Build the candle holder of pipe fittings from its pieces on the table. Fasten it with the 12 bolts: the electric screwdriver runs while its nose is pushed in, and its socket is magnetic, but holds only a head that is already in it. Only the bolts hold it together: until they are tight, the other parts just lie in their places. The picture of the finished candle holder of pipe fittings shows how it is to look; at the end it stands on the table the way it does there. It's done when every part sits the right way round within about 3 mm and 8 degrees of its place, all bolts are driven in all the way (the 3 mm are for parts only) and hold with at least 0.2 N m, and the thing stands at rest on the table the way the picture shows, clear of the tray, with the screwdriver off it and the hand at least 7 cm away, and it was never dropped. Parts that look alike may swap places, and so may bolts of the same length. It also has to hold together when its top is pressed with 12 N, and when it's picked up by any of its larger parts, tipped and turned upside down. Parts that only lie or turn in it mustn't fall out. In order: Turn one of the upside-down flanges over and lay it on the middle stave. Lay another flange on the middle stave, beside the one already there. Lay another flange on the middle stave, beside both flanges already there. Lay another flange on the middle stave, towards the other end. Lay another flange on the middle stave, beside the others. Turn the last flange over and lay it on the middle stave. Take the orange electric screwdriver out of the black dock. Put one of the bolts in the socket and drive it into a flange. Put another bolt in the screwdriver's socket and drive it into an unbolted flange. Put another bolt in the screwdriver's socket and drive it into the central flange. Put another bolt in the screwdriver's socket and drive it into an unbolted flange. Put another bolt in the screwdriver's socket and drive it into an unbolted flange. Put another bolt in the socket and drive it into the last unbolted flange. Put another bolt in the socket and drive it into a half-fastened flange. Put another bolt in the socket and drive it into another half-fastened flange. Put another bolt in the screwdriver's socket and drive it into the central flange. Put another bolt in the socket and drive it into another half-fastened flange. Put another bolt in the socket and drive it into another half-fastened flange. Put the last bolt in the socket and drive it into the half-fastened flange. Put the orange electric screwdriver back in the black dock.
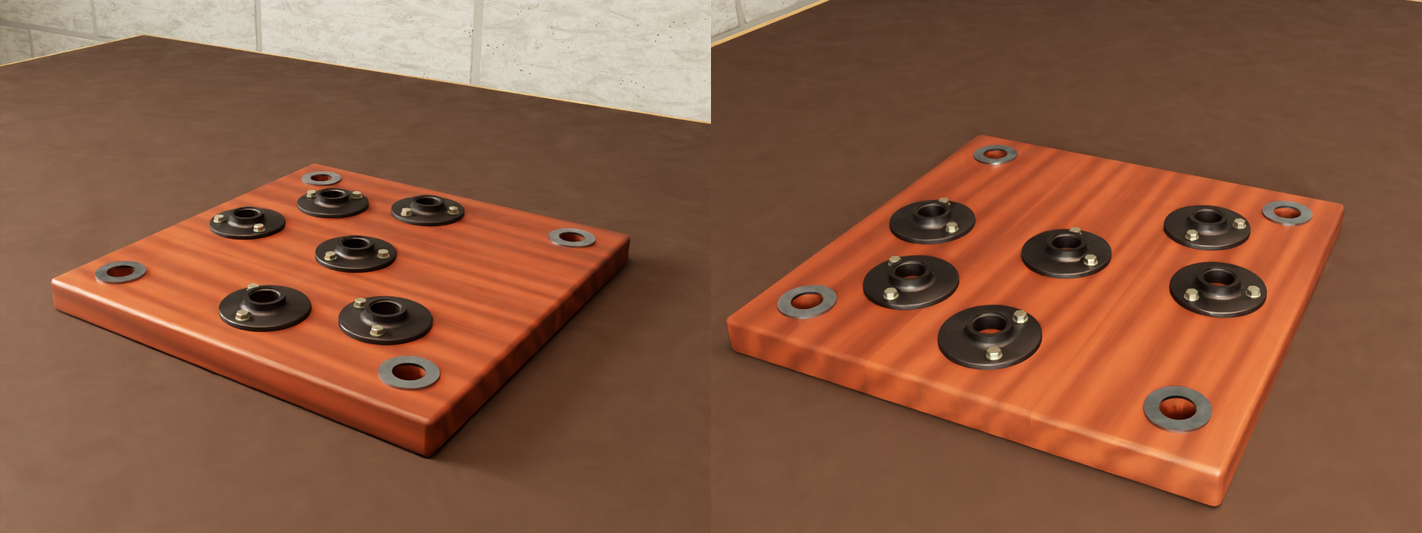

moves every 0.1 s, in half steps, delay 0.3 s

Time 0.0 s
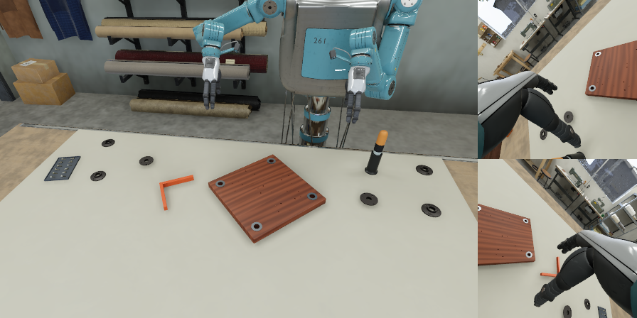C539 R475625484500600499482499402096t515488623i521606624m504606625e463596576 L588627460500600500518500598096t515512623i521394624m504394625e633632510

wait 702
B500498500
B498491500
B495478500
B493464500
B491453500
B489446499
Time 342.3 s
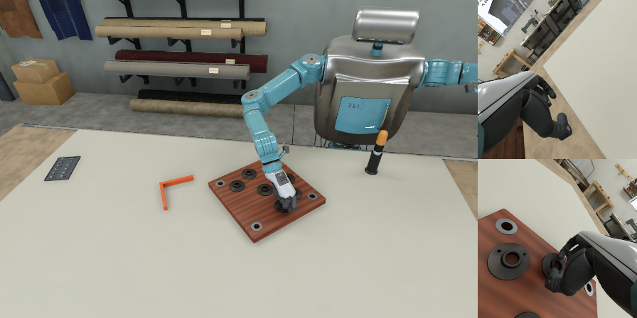C539 R532692414499600501546502411012t518528607i518566607m506545563e512644504 L684644424500600500527500596023t517480607i517427608m506457574e752612483

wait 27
R500500500
R500502500501500498500
R500504500503498497500
R500506500504498495500
R500508500504498495500
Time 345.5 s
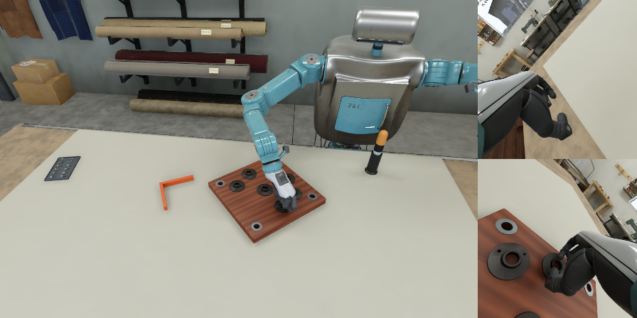C539 R532692414499600501546502411012t518528607i518566607m506545563e512644504 L684644424500600500527500596023t517480607i517427608m506457574e752612483

R502508501
R502506501
R500506500
hold
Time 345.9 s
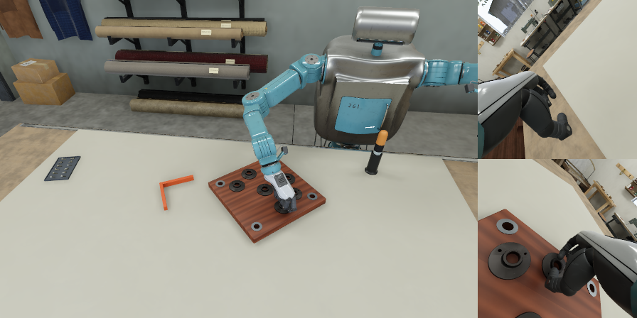C539 R532693414502600503547502412012t518528607i518566607m506545563e513645503 L684644424500600500527500596023t517480607i517427608m506457574e752612483

R500502500
R500502500
hold
hold
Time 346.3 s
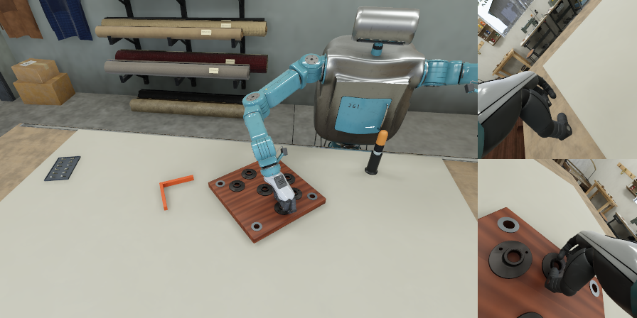C539 R533694414502600504547502412012t518528607i518566607m506545563e513645503 L684644424500600500527500596023t517480607i517427608m506457574e752612483

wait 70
Li500500501
Lt501503506i500495508m500500507
Lt501512514i501484516m499495525
Lt500523517i503474516m499471545
Lt500527511i506477509m499447543
Lt499521503m499450526
Lt498511499i505494499m502465507
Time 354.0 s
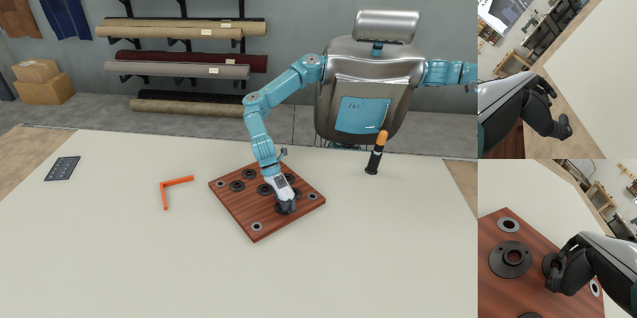C539 R533694414502600504547502412012t518528606i518566607m506545563e513645503 L684644424500600500527500596030t517483613i516420616m506457583e752612483

Ri501494498 Lt498505499m502481500
Rt499506498
hold
hold
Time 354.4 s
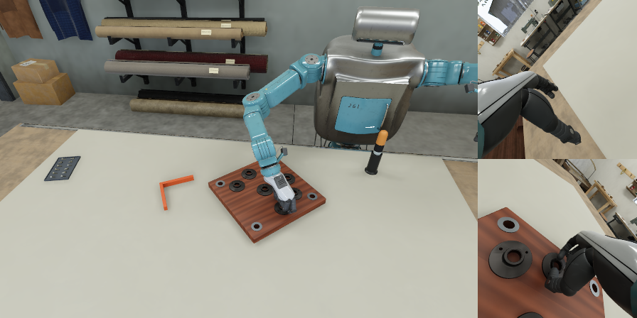C539 R533694414502600504547502412012t518528606i518566607m506545563e513645503 L684644424500600500527500596095t517510623i522397625m505404626e752612483

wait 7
Rt500504499i501496499
Rt500501500i500499500 L495500503500504500500
Rt500499500i500501500 L487500508500508500500
R500500500t500498500 L467500519500518500500
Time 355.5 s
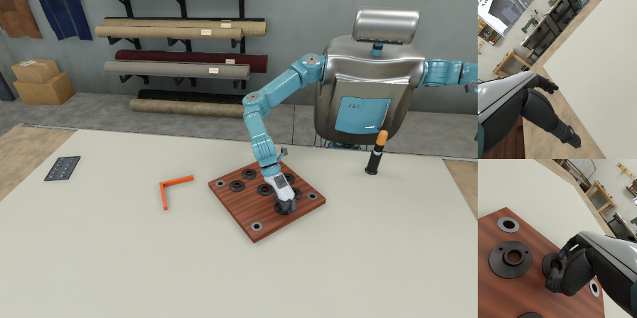C539 R533694414502600504547502412012t517528607i518566607m506545563e513645503 L684644424500600500527500596096t515512623i524396625m507394625e752612483

R500496500t500497500i500503500 L444500526500530500500t500497501i500502500m500503500
R501484504500502500500t500497500i500503500 L420500527500542500500t500492501i500508500m500508500
R504470514500506500500t499494500i499506500m500499502 L406500527500550500500t500489501i500511500m500512500e466482462
R509458530500512500500m500499506 L401500528500554500500t500488500m500512500
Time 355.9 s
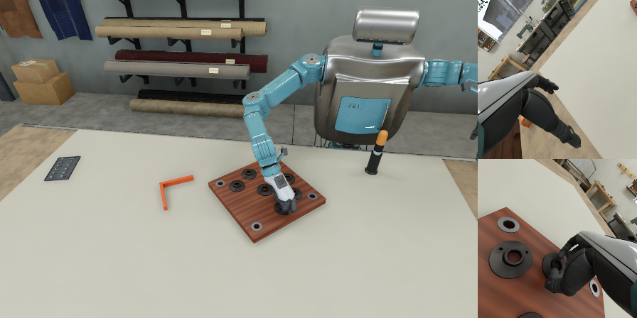C539 R533694414502600504547502412014t517527607i518567607m506545563e513645503 L679644427500600500536500593096t515512623i524396625m507394625e752612483

R514452548497518501500 L403500530502554501500t500488500i500508499m500512500
R519450567497522501500t500498500m500500506 L412500546502554501500t500487500i500511500m500512500
R524448579498526499500m500500506 L424500562499554502500t500496500i500501500m500504500e468490473
R527448588498530499500m500500505 L433500580499554502500t500488500i500505500m500504499
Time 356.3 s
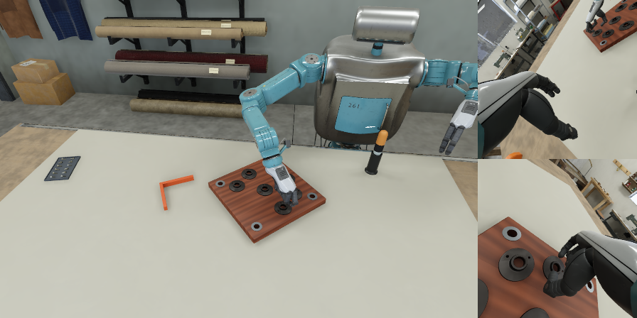C539 R534687419502600503541502409022t516522606i517573607m506544566e510643506 L659644434501600499568500573078t515500624i524408625m506407625e745608475

R528450591497530501500 L435502589500554500500t501475497i499512499m500511498
R527454588499530502500 L434512584502554501500t503461492i499521498m499518496
R527454582500528500500m500500501 L435514574502550501500t503463489i499522497m499520496
R522460570500524500500 L444518560502542501500t499516502i501495501m500496502e451500468
